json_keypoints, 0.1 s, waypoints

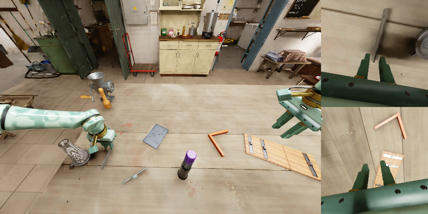R 387 -399 1032, 0 0 -100, 100 1 0, 28. L 434 281 798, 0 0 -100, 6 100 0, 22. Base. Camera 167 2 1333, 73 2 -68, 3 -100 0
{"right": {"points": [386.7, -399.5, 1152.0, 362.9, -399.6, 1032.0, 410.7, -399.2, 1032.0]}, "left": {"points": [434.2, 281.8, 918.1, 435.6, 302.4, 798.0, 433.3, 260.2, 798.2]}, "base": [0.0, 0.0, 0.000]}

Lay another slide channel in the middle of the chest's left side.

{"right": {"points": [386.8, -399.7, 1151.7, 363.0, -399.2, 1031.7, 410.8, -399.0, 1031.7]}, "left": {"points": [434.7, 281.8, 912.9, 435.1, 302.3, 792.8, 433.3, 260.2, 793.0]}, "base": [-0.5, -0.5, -0.001]}
